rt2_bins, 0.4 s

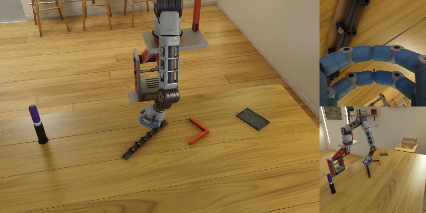R 683 -215 64, -35 -32 -88, -32 -84 43, 0, tips 18 -6 129, 18 4 129, -18 8 130, -18 -6 130. Base. Camera 1802 -410 1125, -74 17 -64, 22 98 1

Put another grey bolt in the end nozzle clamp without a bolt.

0 130 152 125 164 132 197 255 128 128 128 128 128 128 128 128 128 128 128 128 128 128 128
